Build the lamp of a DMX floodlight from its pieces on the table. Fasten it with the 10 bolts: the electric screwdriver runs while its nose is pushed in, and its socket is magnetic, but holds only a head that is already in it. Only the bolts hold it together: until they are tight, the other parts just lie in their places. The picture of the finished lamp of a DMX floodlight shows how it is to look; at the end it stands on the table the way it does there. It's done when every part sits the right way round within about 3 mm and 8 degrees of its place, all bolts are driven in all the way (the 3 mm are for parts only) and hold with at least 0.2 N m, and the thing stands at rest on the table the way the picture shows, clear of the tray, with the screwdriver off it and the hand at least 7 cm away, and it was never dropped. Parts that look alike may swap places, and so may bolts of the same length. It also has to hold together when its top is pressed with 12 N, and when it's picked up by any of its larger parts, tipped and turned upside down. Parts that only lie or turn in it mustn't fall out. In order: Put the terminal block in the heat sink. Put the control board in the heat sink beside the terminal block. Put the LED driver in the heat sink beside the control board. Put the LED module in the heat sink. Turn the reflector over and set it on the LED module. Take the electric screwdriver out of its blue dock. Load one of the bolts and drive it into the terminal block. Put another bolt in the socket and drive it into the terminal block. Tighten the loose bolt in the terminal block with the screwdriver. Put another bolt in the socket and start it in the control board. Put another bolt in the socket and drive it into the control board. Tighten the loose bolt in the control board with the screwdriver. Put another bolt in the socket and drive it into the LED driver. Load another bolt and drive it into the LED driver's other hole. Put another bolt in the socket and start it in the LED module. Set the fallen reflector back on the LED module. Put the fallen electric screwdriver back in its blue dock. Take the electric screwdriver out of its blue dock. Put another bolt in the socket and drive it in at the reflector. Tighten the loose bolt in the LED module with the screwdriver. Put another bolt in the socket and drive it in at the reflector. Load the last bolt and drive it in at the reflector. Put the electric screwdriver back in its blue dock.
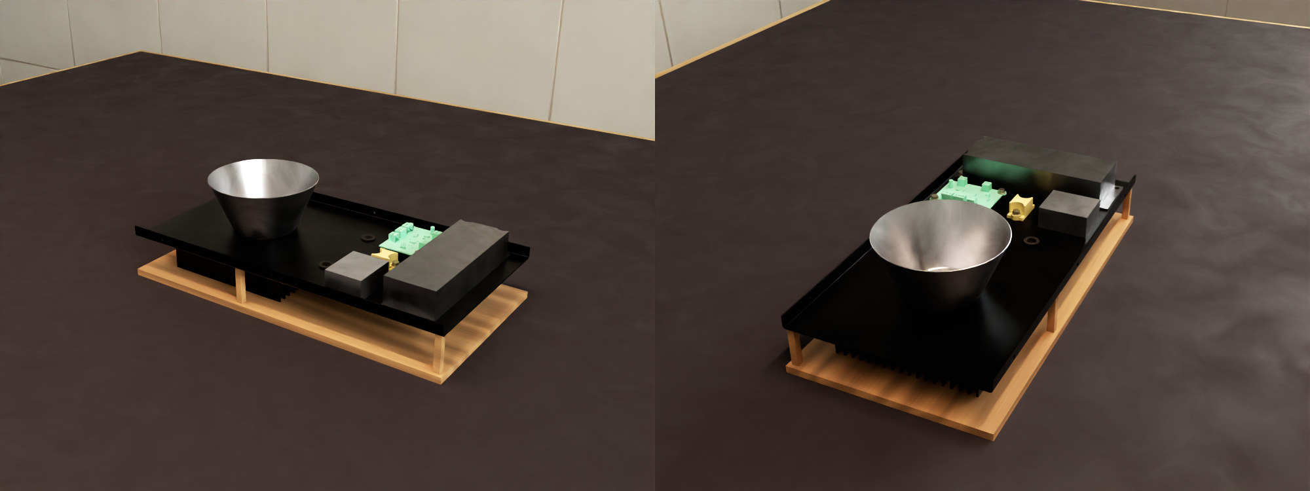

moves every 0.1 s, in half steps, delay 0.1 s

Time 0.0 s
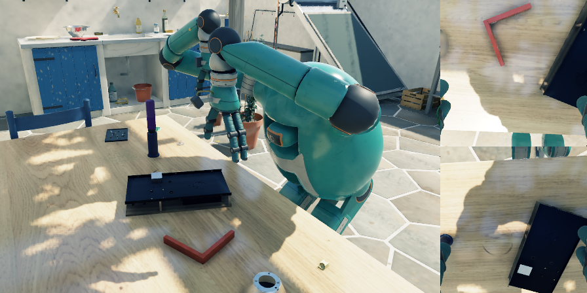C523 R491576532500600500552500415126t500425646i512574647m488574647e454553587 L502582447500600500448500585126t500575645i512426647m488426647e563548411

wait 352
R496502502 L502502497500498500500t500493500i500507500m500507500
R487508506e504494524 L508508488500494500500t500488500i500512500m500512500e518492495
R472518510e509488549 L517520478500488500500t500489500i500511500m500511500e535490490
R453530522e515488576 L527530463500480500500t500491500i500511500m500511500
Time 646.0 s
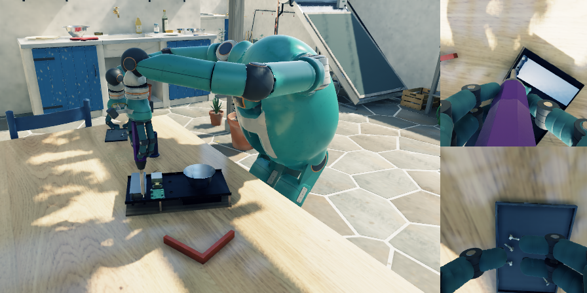C523 R391637616498599511406502467011t500485630i512513631m488513630e439567666 L446597469498600495437503577023t500519645i512479646m488480646e521548464

R498516506
L500498500
hold
hold
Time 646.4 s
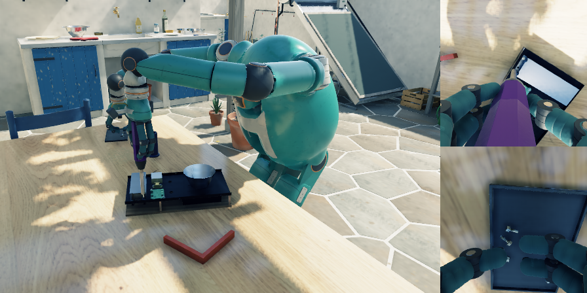C523 R390641619496599516406502465011t500485630i512513631m488513630e439568666 L446597468498600495437503577023t500519645i512479646m488480646e521548464

R500500500
hold
hold
hold
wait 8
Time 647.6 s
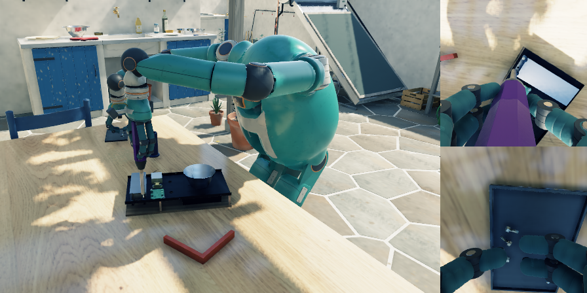C523 R390641619496599516406502465011t500485630i512513631m488513630e439568666 L446597469498600495437503577023t500519645i512479646m488480646e521548464

hold
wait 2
Lt500486495
hold
hold
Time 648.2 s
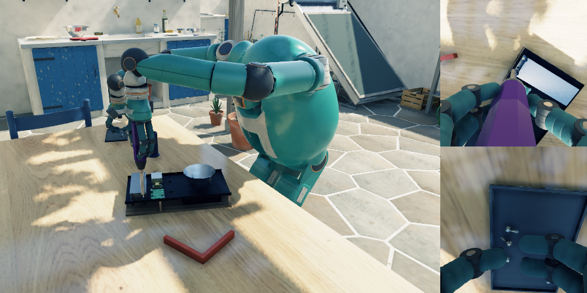C523 R390641619496599516406502465011t500485630i512513631m488513630e439568666 L446597469498600495437503577023t500519645i512479646m488481646e521548464

Li500514495
hold
hold
Lm500509497
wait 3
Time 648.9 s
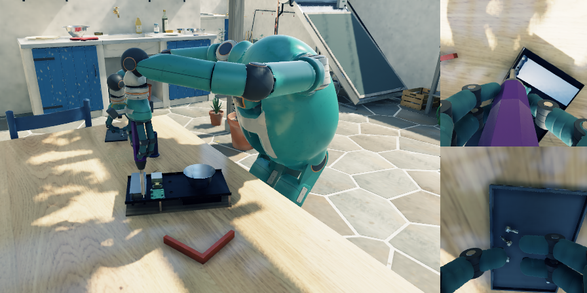C523 R390641619496599516406502465011t500485630i512513631m488513630e439568666 L446597469498600495437503577023t500520645i512479646m488481646e521548464

Li500513495
hold
hold
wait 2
R501506498 L499500502
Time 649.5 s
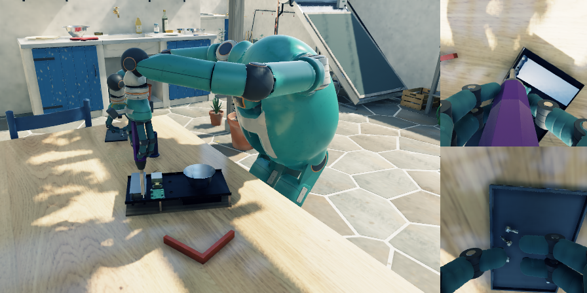C523 R390641619496599516406502465011t500485630i512513631m488513630e439568666 L446597469498600495437503577023t500520645i512479646m488481646e521548464

R502518494500498500500 L499508504
R502526494 L500512507
R501524496 L500510507
R499518497 L498506506
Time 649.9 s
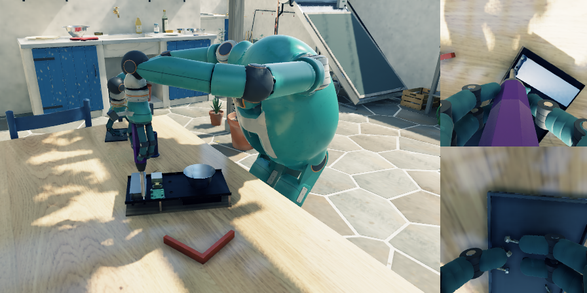C523 R390645618496599516407502464011t500485630i512513631m488513630e439570665 L446599469498600495437503577023t500520645i512479646m488481646e521549464

L499504504
Rt500506500i500495500m500495500 L501504503i500513496
R502502501 L500504500
L500504500
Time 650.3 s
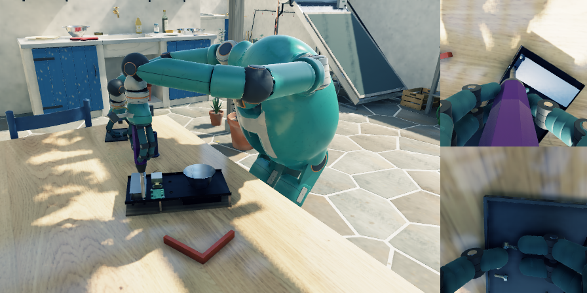C523 R390646617496599516407502464006t500488630i512511630m488511630e439572664 L446600470498600495437503577023t500520645i512479646m488481646e521549464

Rt500504500i500496501m500495500 L500502500
Rt500504500i500496501m500495500
Rt500499500i500501501m500500501 L500500500
R502498501500500500500t500502498i500499499m500498499
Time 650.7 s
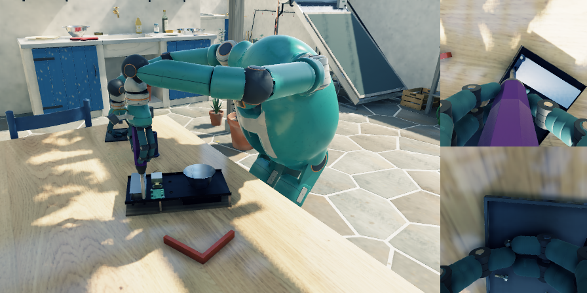C523 R390646617495599516407501464000t500493630i512506630m488506631e439572664 L446601470498600495437503577023t500520645i512479646m488481646e521550464

R502494501t500504497i500497499m500497498
R500488500
R498484499t500503499
R500486500t500501500i500499500
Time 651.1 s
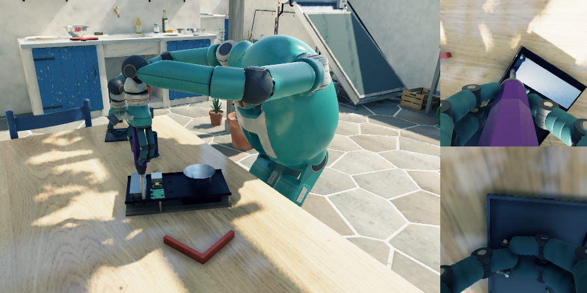C523 R390644618496599516407502464000t500495628i512505630m488504630e439571665 L446601470498600495437503577023t500520645i512479646m488481646e521550464

Rt500502499i500498499
hold
hold
hold
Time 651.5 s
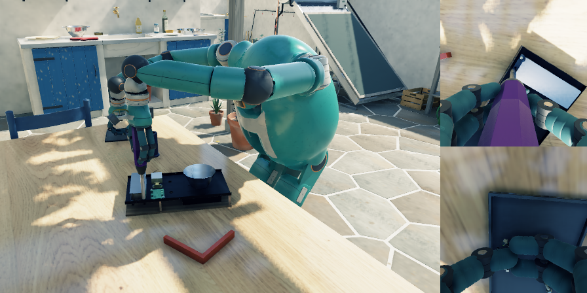C523 R390643618495599516407502464000t500495628i512504630m488504630e439570665 L446601470498600495437503577023t500520645i512479646m488481646e521550464

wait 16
L502504501
L503508499
L501512498
L500514500
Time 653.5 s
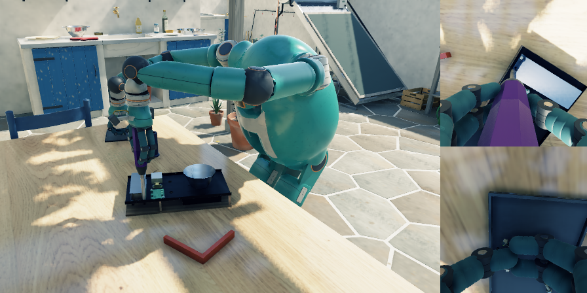C523 R390643618495599516407501464000t500495628i512504630m488504630e439570665 L446602470498600495437503577023t500520645i512479646m488481646e521550464

hold
hold
L501510498
hold
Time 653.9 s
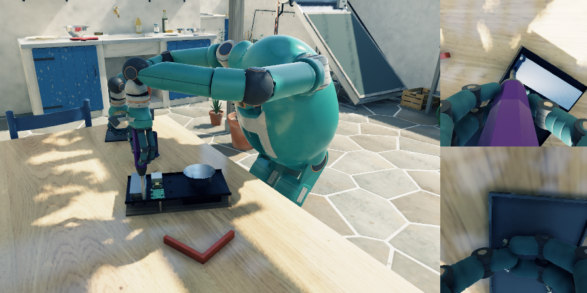C523 R390643618496599516407502464000t500495628i512504630m488504630e439570665 L446603470498600495437503577023t500520645i512479646m488481646e521551464

L501510498
hold
L501512498
hold
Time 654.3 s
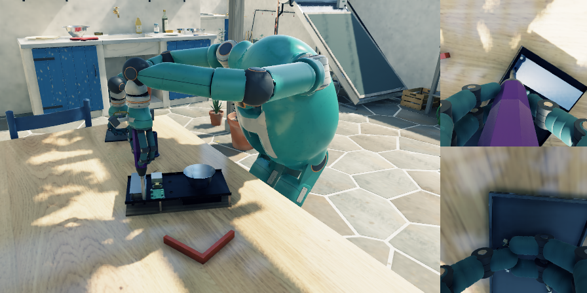C523 R390643618496599516407502464000t500495628i512504630m488504630e439570665 L446603470498600495437502577023t500520645i512479646m488481646e521551464

hold
hold
L501512498t500485494
hold
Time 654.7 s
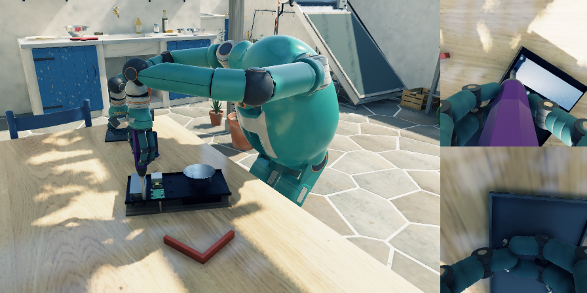C523 R390643618495599516407501464000t500495628i512504630m488504630e439570665 L446603470498600495437502577023t500520645i512479646m488481646e521551464

hold
hold
Li500514495
Lm500510497
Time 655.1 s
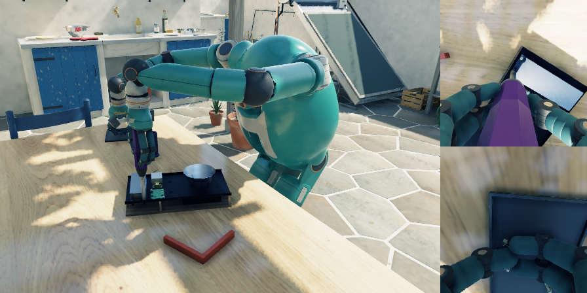C523 R390643618495599516407501464000t500495628i512504630m488504630e439570665 L446603470498600495437502577022t500519645i512479646m488481646e521551464

hold
hold
hold
L500512500
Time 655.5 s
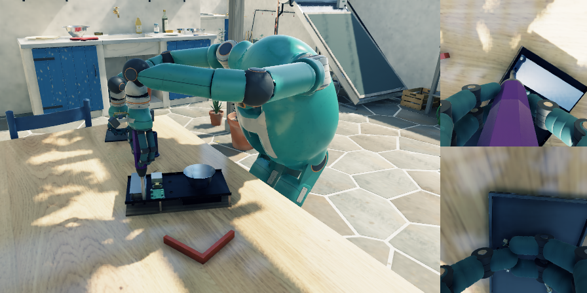C523 R390643618495599516407501464000t500495628i512504630m488504630e439570665 L446603470498600495437502577022t500519645i512479646m488481646e521551464

R498492499
R498480499
R504464486492504497500 L501510498t500484494
R514452468482508491500e499476504 L501512498
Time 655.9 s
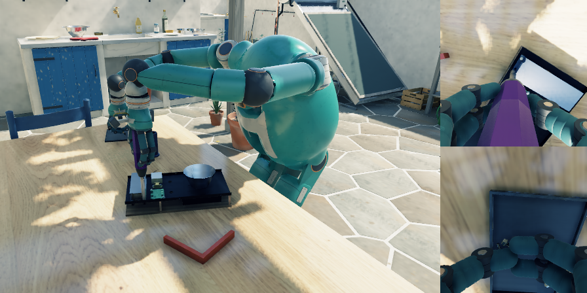C523 R390641618495599516407501464000t500495628i512504630m488504630e439569665 L446604470498600495437502577022t500519645i512479646m488481646e521551464

R522450445472514484500
R528456425464518479500
R531464415460520474500
R531464413460522474500 L501512498
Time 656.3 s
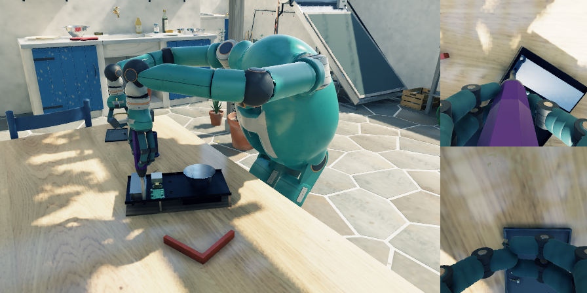C523 R396630604509599493404507474000t500495628i512504630m488504630e439566665 L446604470498600495437502577022t500519645i512479646m488481646e521551464

R531468413461522472500
R530472410460520469500
R531478408460518467500 L501512498
R533484409462518466500e497534479
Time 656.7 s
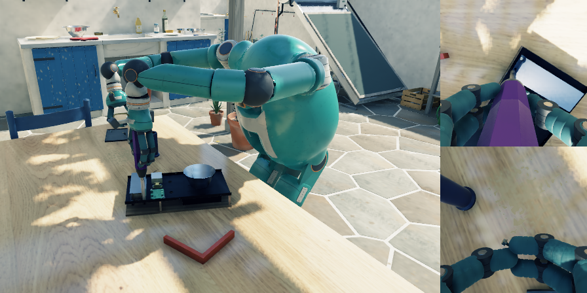C523 R402624587524591467403520484000t500495628i512504630m488504630e438571662 L446604470498600495437502577022t500519645i512479646m488481646e521551464

R533488409464518464500
R533492409464518464500 Lt500484493i500515495
R534496408464516464500
R534500408465514463500
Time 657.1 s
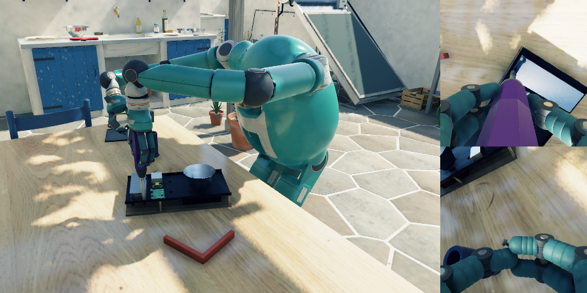C523 R411620564540567438411544489000t500495628i512504630m488504630e438580657 L446604470498600495437502577022t500519645i512479646m488481646e521552464

R535504406464512460500 L501512498t500483493m500511497
R535504406466510461500 Li500516495
R535504406467508459500
R535504406467508459500e523562432
